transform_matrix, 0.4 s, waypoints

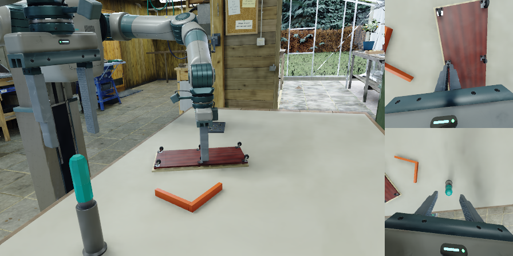R 528 -542 1014, 0 0 -100, -25 -97 0, 70. L 636 -121 800, 0 0 -100, -35 94 0, 7. Base. Camera 882 -897 1156, -33 89 -30, 94 33 -5
right matrix: 0.968 -0.251 0.000 0.528 -0.251 -0.968 -0.001 -0.542 0.000 0.001 -1.000 1.014; gripper: 0.070
left matrix: -0.935 -0.355 0.001 0.636 -0.355 0.935 0.000 -0.121 -0.001 0.000 -1.000 0.800; gripper: 0.007
base: 0.000 0.000 0.000

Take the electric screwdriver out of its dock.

right matrix: 0.968 -0.251 0.000 0.528 -0.251 -0.968 -0.001 -0.542 0.000 0.001 -1.000 1.015
left matrix: -0.935 -0.355 0.002 0.637 -0.355 0.935 0.000 -0.122 -0.002 0.000 -1.000 0.795; gripper: 0.001
